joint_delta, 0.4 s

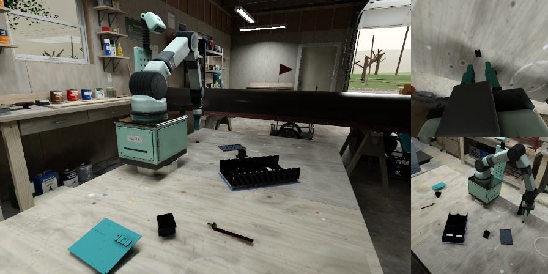R joints -87 50 8 102 -12 29 71, -19 457 99, 0 0 -100, 52 -85 0, 27. Camera 613 -800 418, -40 88 -26, 91 42 1

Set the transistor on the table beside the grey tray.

R491553488485496458504500
